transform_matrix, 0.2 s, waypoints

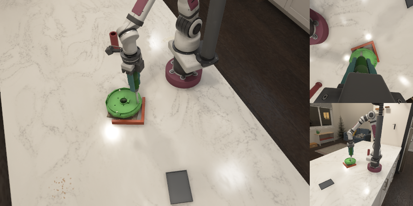R 271 103 160, -3 2 -100, 76 65 -1, 30. Camera 464 763 943, -23 -56 -80, -92 39 -1
matrix: -0.645 0.764 -0.027 0.271 0.764 0.645 0.016 0.103 0.030 -0.011 -1.000 0.160; gripper: 0.030

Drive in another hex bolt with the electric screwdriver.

matrix: -0.622 0.764 -0.173 0.290 0.755 0.643 0.124 0.091 0.206 -0.054 -0.977 0.157; gripper: 0.000
